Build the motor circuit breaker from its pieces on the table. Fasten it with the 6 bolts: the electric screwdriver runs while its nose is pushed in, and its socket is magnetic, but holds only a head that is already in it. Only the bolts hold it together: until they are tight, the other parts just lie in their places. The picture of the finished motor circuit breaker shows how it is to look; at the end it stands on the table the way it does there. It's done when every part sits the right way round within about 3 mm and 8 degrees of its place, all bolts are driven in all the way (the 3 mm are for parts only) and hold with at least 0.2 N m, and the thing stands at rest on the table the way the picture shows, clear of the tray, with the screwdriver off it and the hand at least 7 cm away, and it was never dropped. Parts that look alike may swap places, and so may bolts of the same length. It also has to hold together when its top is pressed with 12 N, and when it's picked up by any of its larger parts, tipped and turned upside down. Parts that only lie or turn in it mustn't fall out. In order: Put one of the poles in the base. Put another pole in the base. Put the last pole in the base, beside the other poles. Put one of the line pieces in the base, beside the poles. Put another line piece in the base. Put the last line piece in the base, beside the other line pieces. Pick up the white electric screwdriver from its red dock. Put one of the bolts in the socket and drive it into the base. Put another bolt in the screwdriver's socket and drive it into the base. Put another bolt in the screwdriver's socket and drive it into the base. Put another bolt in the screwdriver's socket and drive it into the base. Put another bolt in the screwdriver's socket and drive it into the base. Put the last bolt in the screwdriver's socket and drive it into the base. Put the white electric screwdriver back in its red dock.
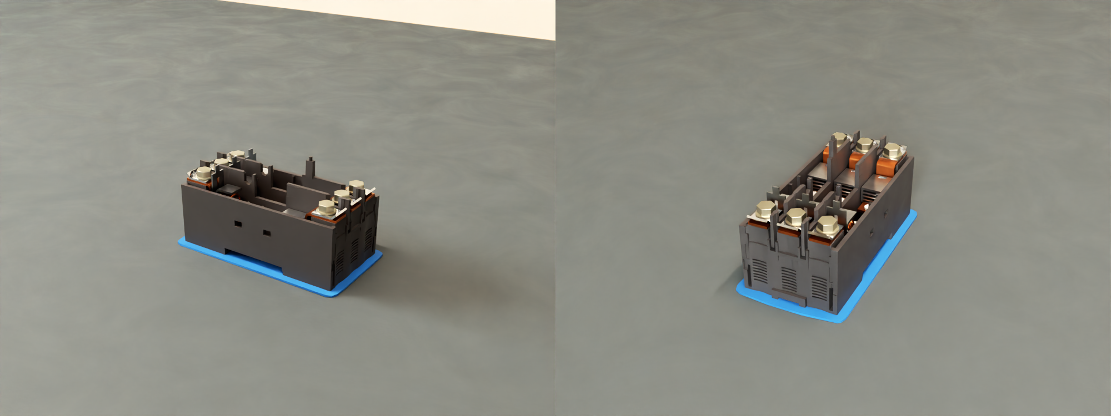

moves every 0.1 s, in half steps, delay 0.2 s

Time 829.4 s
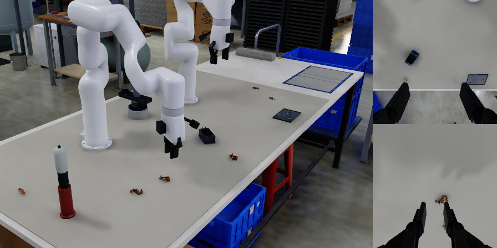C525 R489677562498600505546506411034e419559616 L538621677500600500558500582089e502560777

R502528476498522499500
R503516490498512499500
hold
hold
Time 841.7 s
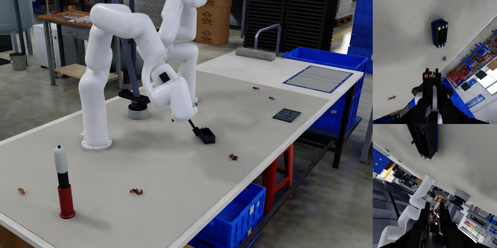C525 R501664629504542591418553478018e436564617 L495653636554575462584449520007e499559745

L501500498
L500500500500500500493
L500500500
hold
hold
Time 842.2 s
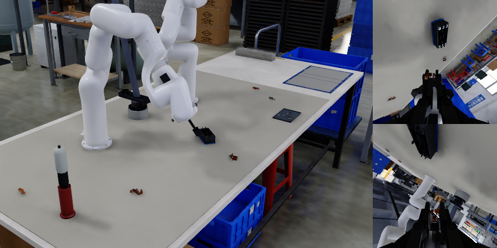C525 R501664629504542591418553478018e436564617 L496654636554575462584449520007e499559745

hold
hold
hold
hold
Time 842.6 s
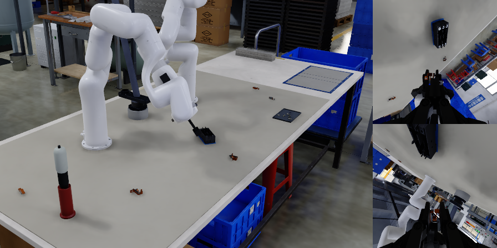C525 R501664629504542591418553478018e436564617 L496654636554575462584449520000e499559745

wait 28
R500500500500500500515
hold
hold
hold
hold
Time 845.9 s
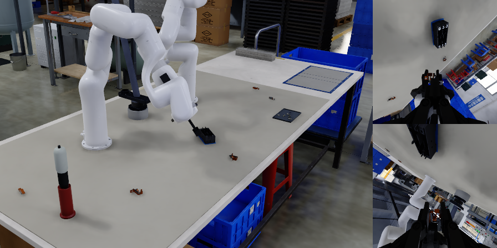C525 R501664629504542591418553479026e436564617 L496654636554575462584449520000e499559745

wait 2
R500498496
R498494487
R497490476
R497484464496500500500
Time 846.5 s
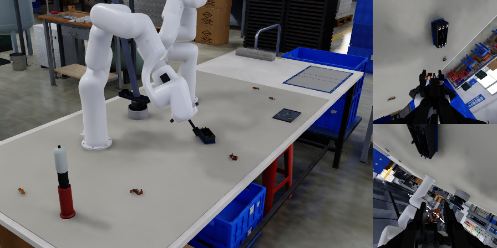C525 R501664628504542591418553478033e436564617 L496654636554575462584449520000e499559745

R491478450491500500500
R483470434487498500500 L500500500500498500500
R476470423479498500500 L504502502499494502500
R473470415472496501500 L507504504499486506500
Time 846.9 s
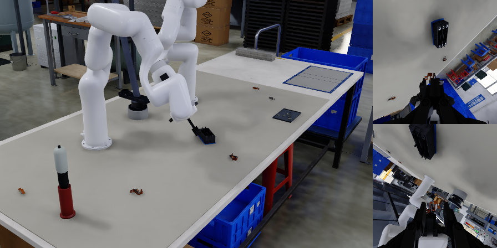C525 R500660621504545589418553477033e434563616 L496654636554575462584449520000e499559745

R466478404467496502500 L513508505498476512500
R462486402465494502500 L521510507496466516500
R459496400462496502500 L528514511494456519500
R459502403461496501500 L534520514493448526500
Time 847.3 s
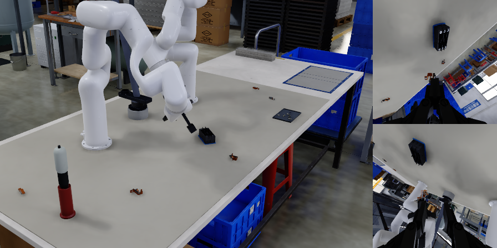C525 R493654603502561579419547466033e426561615 L497655636554577467584453529000e499560744

R459512403461494501500 L536522513492442527500
R461520404461494501500 L537522511491440529500
R460530401461496501500 L536522513491440529500
R462538402462496502500 L537526516493438530500
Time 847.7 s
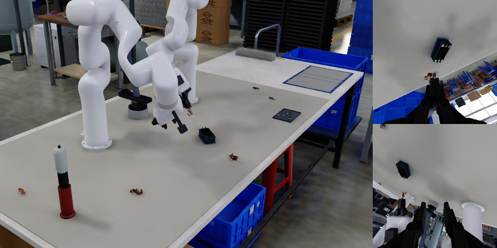C525 R485655581500580559419535452033e418559614 L504659639550585483573470561000e500560741

R464544408464496503500 L532526513493440530500
R467548409463496501500 L534528514491438529500
R464556415463496501500 L535528515491438529500
R464562419465496502500 L535530515491440529500
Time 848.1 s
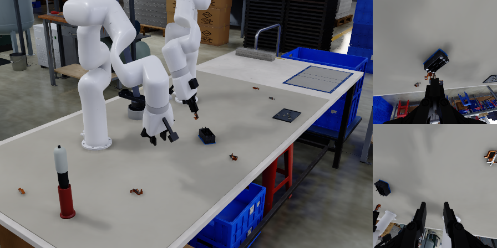C525 R476662560498593536421520443033e417559614 L512665642535594497542487590000e503561738

R468564426468496501500 L535530512491444529500
R471562432470496500500 L530526512493448526500
R474556443475498500500e542510493 L524522511493456521500
R478548456481498501500 L517518507493464517500
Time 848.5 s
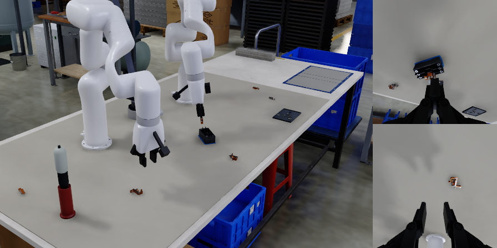C525 R469674542496599512422505437033e421560612 L519671645514599502500498600000e506561738

R486534472486498501500 L512512504496478512500
R492522482490498501500 L510508503499486506500
R497512494
R501504498498500499500
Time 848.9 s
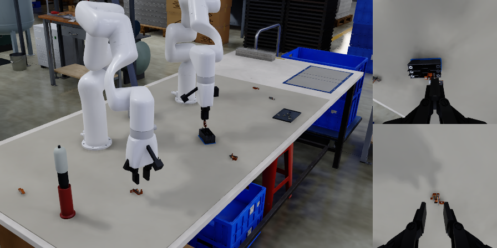C525 R464684532496600499423496436033e429562610 L523675647501600500473501596000e508561737

hold
hold
hold
hold
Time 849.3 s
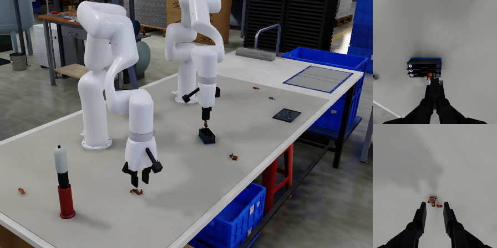C525 R464686531496600497423495436033e430563610 L523675647500600500470500596000e508562737

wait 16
L500502500
L500506500
L500510500
L498512499501500498500
L498512499
